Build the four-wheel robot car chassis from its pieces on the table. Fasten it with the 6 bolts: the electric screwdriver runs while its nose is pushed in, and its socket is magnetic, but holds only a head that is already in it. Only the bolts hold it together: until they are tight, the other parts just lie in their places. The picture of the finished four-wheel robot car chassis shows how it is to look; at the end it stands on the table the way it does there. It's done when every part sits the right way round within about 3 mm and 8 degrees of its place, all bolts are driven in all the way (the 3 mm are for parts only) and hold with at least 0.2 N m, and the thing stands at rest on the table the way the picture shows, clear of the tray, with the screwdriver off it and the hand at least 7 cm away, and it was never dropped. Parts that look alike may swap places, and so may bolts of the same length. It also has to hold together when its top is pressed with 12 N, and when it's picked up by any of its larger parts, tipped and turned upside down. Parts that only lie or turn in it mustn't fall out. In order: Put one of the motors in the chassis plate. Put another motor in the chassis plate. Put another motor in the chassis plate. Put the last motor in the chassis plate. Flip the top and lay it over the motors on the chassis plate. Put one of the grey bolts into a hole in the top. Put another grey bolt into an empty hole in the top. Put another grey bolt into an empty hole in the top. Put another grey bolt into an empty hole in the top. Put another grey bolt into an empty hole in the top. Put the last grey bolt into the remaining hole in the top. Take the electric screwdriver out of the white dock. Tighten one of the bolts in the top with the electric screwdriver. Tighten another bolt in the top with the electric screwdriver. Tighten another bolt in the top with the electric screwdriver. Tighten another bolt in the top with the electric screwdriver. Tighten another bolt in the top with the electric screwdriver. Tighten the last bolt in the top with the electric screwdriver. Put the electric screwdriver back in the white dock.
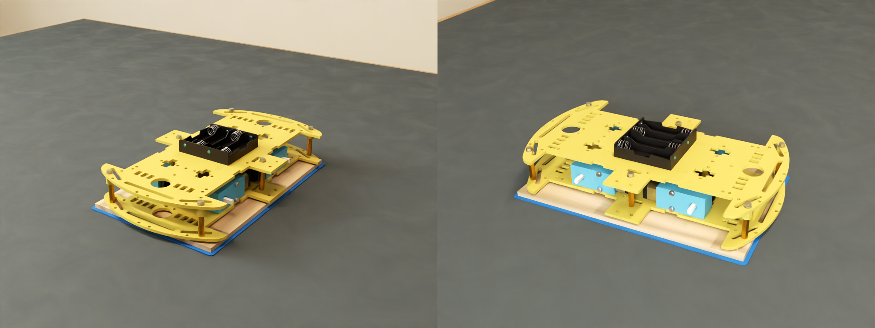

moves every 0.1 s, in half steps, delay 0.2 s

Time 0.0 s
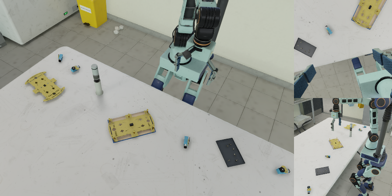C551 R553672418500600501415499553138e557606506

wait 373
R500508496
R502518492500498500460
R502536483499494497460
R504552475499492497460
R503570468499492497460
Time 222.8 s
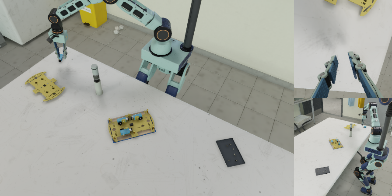C551 R363747539487599499401487507030e453646542

R473514533501490503500
R483510518501494503500
R493506505
R499504502
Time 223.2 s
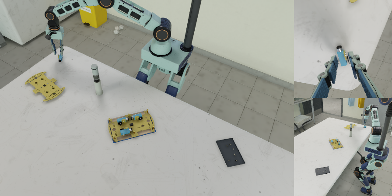C551 R356750548486599498401486496030e449653546

hold
hold
hold
hold
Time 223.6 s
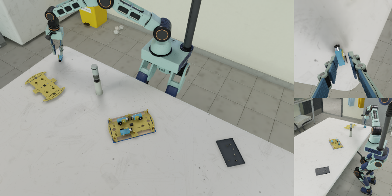C551 R355751549485599498401485496030e449653546

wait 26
R500500500500500500483
R500504500
R500508500
R499514502
R496518503499500502500
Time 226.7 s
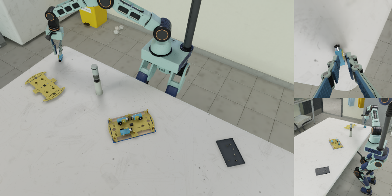C551 R355752549485599498401485496014e448654546

R496520503
R499518502
R498514499
R498510499
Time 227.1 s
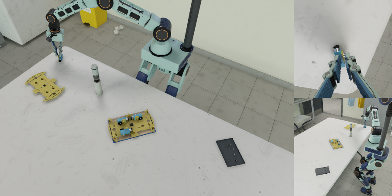C551 R355756549484599498401484496013e448655547

hold
hold
R500500500500500500487
hold
hold
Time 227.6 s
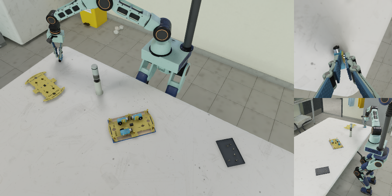C551 R355757549484599498401484496013e447656547

hold
hold
hold
hold
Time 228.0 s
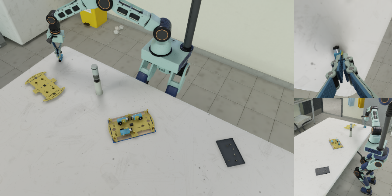C551 R354757549484599498401484496002e447656547

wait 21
R503494499
R505486496500502500500
R512476486498504499500
R524466476497506496500
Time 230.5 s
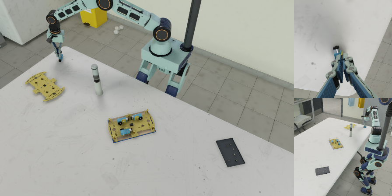C551 R355756549484599498401484497002e448655547

R540456462497510496500
R553450451496514495500
R559450443494514494500
R563448441493516492500
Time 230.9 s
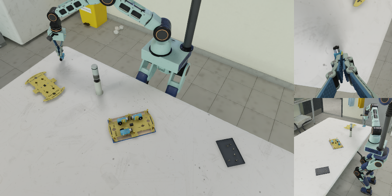C551 R363747541486599497401486504002e454644543

R564450439493516492500
R564450439493516492500
R564450439494516490500
R563450441496516491500
